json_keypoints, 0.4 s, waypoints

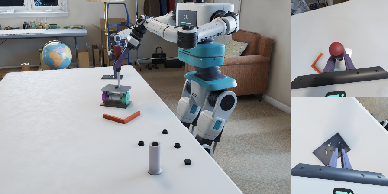R 417 -478 27, 0 1 -100, -36 93 0, 13. L 562 15 224, 55 -15 -82, -26 -97 0, 30. Base. Camera 981 1400 572, -36 -87 -34, -92 39 0
{"right": {"points": [416.1, -478.8, 147.3, 422.6, -493.4, 27.2, 410.6, -462.6, 27.4]}, "left": {"points": [496.1, 32.1, 322.9, 555.5, -9.6, 224.1, 568.4, 39.1, 224.1]}, "base": [0.0, 0.0, 0.000]}

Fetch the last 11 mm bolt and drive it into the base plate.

{"right": {"points": [417.0, -476.9, 137.3, 423.4, -491.6, 17.2, 411.4, -460.7, 17.4]}, "left": {"points": [495.2, 30.5, 320.7, 556.3, -6.0, 222.0, 566.4, 33.1, 222.0]}, "base": [-0.1, -0.1, 0.000]}
